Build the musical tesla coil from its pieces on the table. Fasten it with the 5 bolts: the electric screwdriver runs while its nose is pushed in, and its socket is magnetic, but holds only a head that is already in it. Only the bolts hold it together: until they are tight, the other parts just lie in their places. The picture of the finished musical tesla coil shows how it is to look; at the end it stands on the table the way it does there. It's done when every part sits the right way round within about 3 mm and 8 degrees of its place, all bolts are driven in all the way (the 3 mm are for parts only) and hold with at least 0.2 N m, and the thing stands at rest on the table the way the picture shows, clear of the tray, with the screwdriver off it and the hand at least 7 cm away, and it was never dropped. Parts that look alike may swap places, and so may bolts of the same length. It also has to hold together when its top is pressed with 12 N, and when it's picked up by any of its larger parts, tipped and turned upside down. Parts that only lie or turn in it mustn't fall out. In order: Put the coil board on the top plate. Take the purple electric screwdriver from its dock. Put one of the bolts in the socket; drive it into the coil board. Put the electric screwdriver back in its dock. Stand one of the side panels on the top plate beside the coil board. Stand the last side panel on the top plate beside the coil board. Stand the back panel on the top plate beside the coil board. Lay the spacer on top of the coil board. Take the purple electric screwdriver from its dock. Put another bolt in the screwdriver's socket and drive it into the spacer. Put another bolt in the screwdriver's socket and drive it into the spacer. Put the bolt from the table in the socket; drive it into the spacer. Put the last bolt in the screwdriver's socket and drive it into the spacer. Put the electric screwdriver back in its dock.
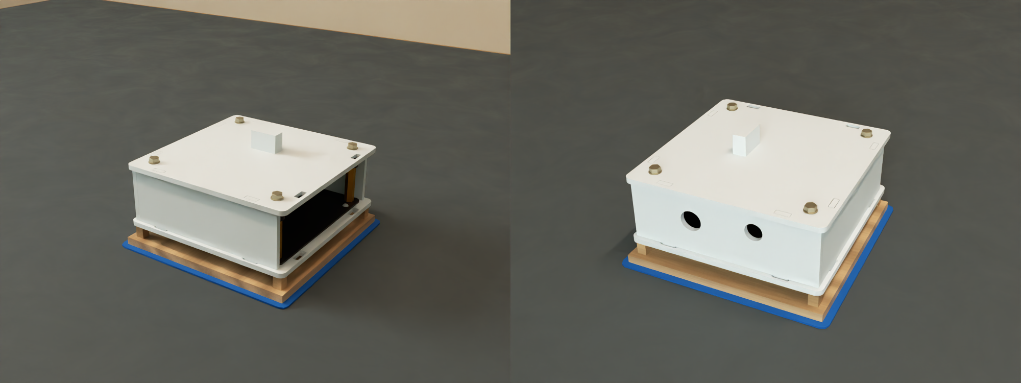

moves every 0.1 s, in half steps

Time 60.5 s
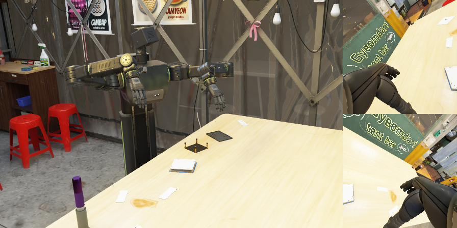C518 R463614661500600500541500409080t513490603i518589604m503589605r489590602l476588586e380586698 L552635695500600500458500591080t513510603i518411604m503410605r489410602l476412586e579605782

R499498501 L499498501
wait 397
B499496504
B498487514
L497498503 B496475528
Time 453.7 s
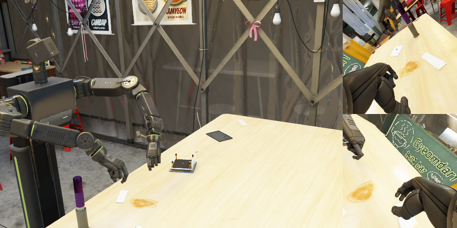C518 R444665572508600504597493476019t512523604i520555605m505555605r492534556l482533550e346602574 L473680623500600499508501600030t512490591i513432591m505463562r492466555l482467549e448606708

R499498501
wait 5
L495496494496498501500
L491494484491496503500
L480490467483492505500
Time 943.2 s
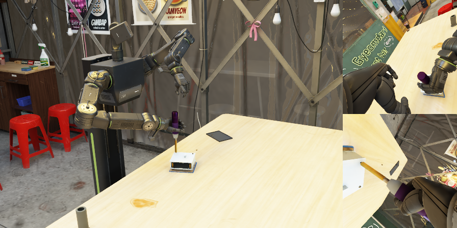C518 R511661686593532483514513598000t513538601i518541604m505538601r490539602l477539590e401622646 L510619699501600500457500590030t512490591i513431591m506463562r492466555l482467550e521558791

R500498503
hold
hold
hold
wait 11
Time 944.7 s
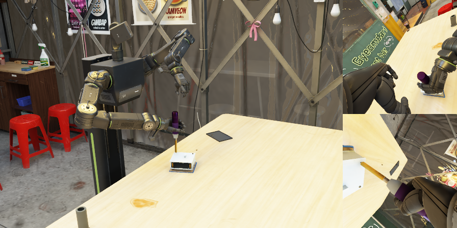C518 R511661685593532483514512598000t513538601i518541604m505538601r490539602l477539590e401621646 L510619699501600500457500590030t512490591i513431591m506463562r492466555l482467550e521558791

hold
hold
Rl500498500
hold
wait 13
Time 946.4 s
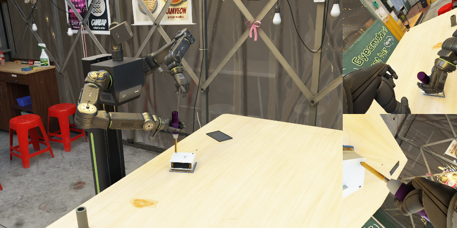C518 R511661685593532483514513598000t513538601i518541604m505538601r490539602l477538591e401621646 L510619699501600500457500590030t512490591i513431591m506463562r492466555l482467550e521558791

hold
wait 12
L496504498
L493512493
L488524481
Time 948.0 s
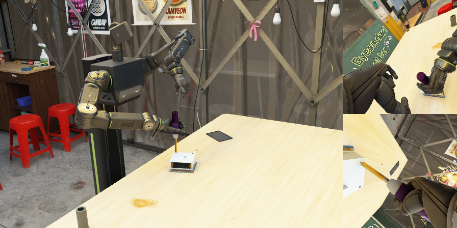C518 R511661685593532483514513598000t513538601i518541604m505538601r490539602l477538591e401621646 L510620698501600500457500590030t512490591i513431591m506463562r492466555l482467550e520558791

L481536471
L476546462
L472552458
L470552457
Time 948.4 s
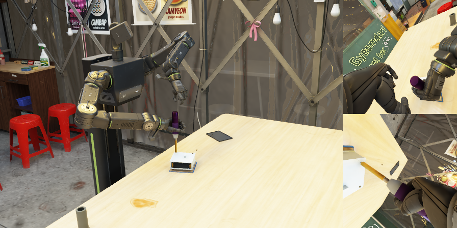C518 R511661685593532482514513598000t513538601i518541604m505538601r490539602l477538591e401621646 L506628692500600500457500590030t512490591i513431591m506463562r492466555l482467550e520561783

L473550459e489524442
R498498504 L478548471
L486544483
L493540493
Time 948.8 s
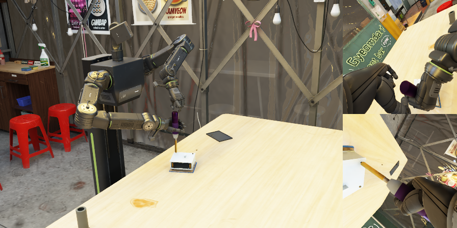C518 R511661685593532483514512598000t513538601i518541604m505538601r490539602l477538590e401621646 L503635687501600500457500590030t512490591i513431591m506463562r492466555l482467550e518564775

L497534500
L499526501
R498498504 L497520503
hold
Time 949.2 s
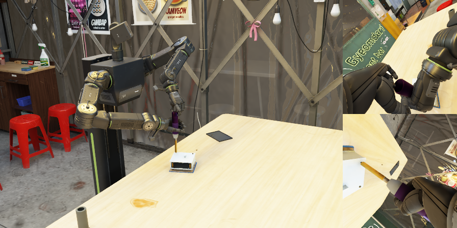C518 R511661685593532483514513598000t513538601i518541604m505538601r490539602l477538590e401621646 L503640686501600500457500590030t512490591i513431591m506463562r492466555l482467550e519567773

hold
L498502504
Lm499500502
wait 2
Rl499499499 Lt500499499i500502500m500500502
Lt501496499i501505500m500500501
hold
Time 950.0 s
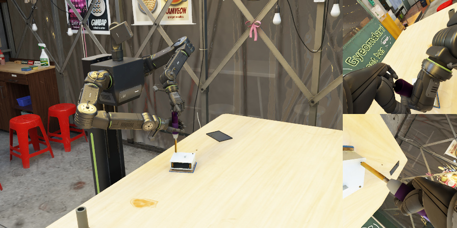C518 R511661685593532482514513598000t513538601i518541604m505538601r490539602l478538590e401622646 L503640687501600500457501590028t513489591i513433591m505463561r492466555l482467550e519567773

Lt501495500i501505500
Lt501496500i501505500
Li500505500
Lt500498500i500505500
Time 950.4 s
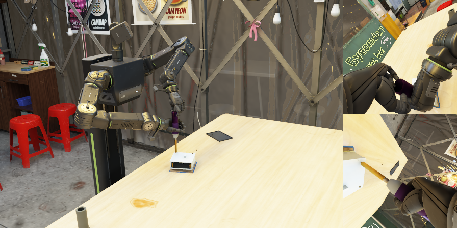C518 R511661685593532483514512598000t513538601i518541604m505538601r490539602l477538590e401622646 L503640687501600500457501590020t514484590i514439591m505464561r492466555l482467550e519567773

Lt499503500i500505500
Li501505500
Lt500502500i500501500
Lt501490498i501507497m501500500r500500499l500500499
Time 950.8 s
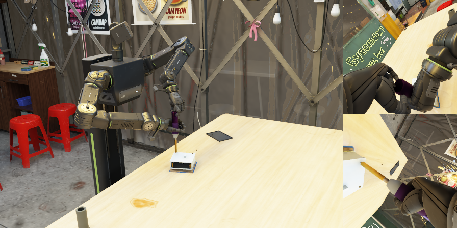C518 R511661685593532483514512598000t513538601i518541604m505538601r490539602l477538590e401622646 L503640687501600500457501590020t513487591i514443592m505464561r492466555l482467550e519567773

Lt502480494i503516491m501500498r500500497l500500498
Rm499497499 L500498503t503474490i505522486m500500497l501500498
Lt503476491l501500498
Lt503475490i505523486m500500497r500500498l501499498
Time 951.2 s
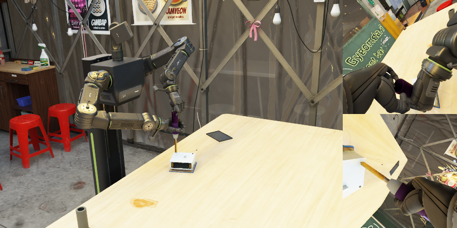C518 R511661685593532482514512598000t512539601i518540603m503537601r490539602l477538590e401622646 L503640687500600500457500590016t513482591i514443591m505464558r492466552l483467548e519567773

Ri497476484m501497499 Lm500500497r500500498
Rt506525486i497476484 Li505523485r500500498l500500498
R498498504l498499500 Lm500500498r500500498l500500498
R498500504m500496498 L499502501t503476488m500500498r500500498
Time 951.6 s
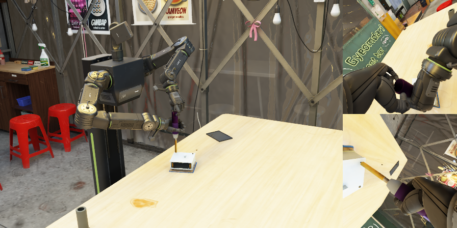C518 R511661685593532483514512598000t513538601i518541604m504537602r490539602l477539590e401622646 L503640687500600500457500590016t513482591i515443592m505464555r492466550l482467545e519567773

R498502504 L499504501i505524484r500500498l500500498
R498504504 L499506501m500499498r500499498
R500506503r500499500 L497508500l500499498
R499506501
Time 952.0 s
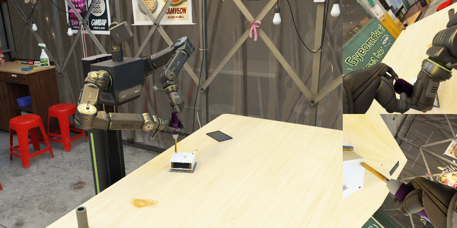C518 R511661686593532483514512598000t512538601i518540603m503536601r489539602l477539590e401622646 L503640687500600500457500590016t514482591i514443592m505463553r492465548l482466544e519567773

R499506501t507525486i497476484l500501501 L499508499r499499499
hold
R499506501 L500508500l500499500
Rt507531479i498482490l501500500
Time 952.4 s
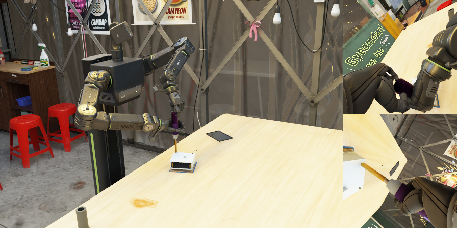C518 R511662686593532484513512598000t512538601i518539603m503536601r490538602l477540591e401623646 L503641687500600500457500590016t514482591i514444592m505463553r491464547l482465543e519568773

L501508501
R499504501
R497506500
R498498504499500501500t506530480 L500498503t502475488i505523485
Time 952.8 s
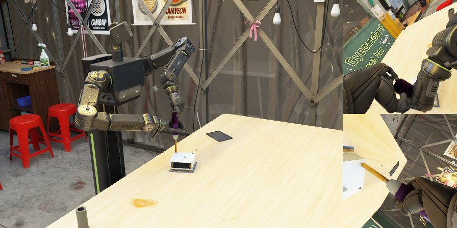C518 R511662686593532484513512598000t512539601i518541604m503536601r490538602l477540591e401623646 L503641687500600500457500590016t514482591i514444592m505463553r491464547l482465543e519568773

R499496501499502501500 L500498500
L500498500
hold
Lt503475487
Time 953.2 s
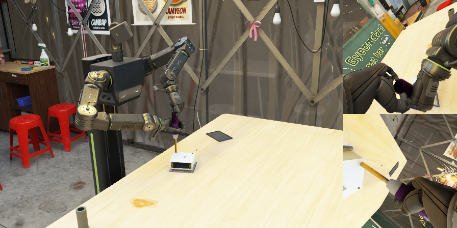C518 R511661686594532485512512599000t512539601i518541604m503536601r490538602l477540591e401623646 L503640687500600500457500590016t514482592i514444592m505463553r491464547l482465543e519567774

R497502500
hold
R496502498 L500502497
R497504497 L500504497
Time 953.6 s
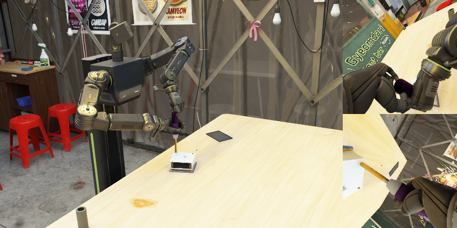C518 R511661686594532485512512599000t512539601i518541604m503536601r490538602l477540591e401623646 L503640687500600500457500590016t514482592i514444592m505463553r491464547l482465543e519567774

hold
R496506498
hold
R496504498499504501500 L500504500
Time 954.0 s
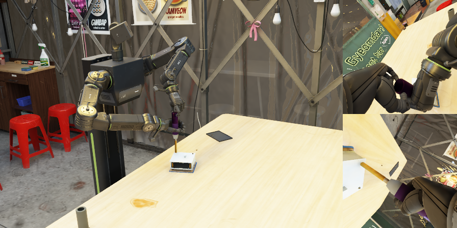C518 R511661686594532484512512599000t512539601i518541604m503536601r490538602l477540591e400624646 L503641687500600500457500590016t514482592i514444592m505463553r491464547l482465543e519568774

hold
hold
hold
hold
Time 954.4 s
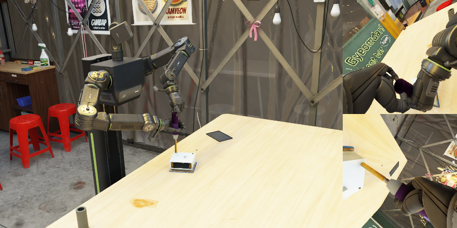C518 R511662686593532484513512598000t512539600i518541604m503536601r490538602l477540591e401624646 L503641687500600500457500590016t514482592i514444592m505463553r491464547l482465543e519568774

hold
hold
hold
Lt502475487
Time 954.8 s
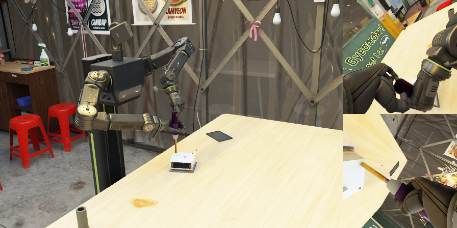C518 R511662686593532484513512598000t512539600i518541604m503536601r490538602l477540591e401623646 L503641687500600500457500590016t514482592i514444592m505463553r491464547l482465543e519568773

hold
hold
R497504500 L500504500
hold
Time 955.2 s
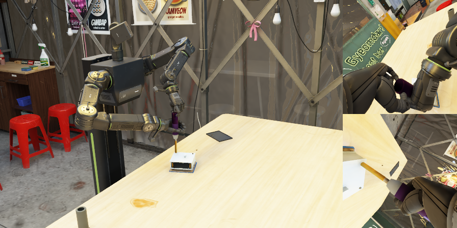C518 R511662686593532484513512598000t512539600i518541604m503536601r490538602l477540591e401623646 L503641687500600500457500590016t514482592i514444592m505463553r491464547l482465543e519568773

hold
hold
hold
hold
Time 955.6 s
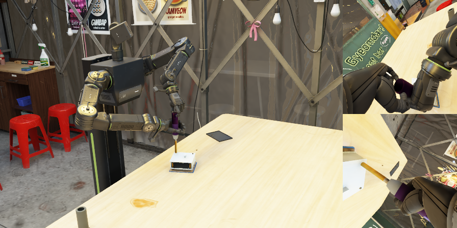C518 R511662686593532484513512598000t512539600i518541604m503536601r490538602l477540591e401624646 L503641687500600500457500590016t514482592i514444592m505463553r491464547l482465543e519568773

hold
hold
hold
Ri498480488
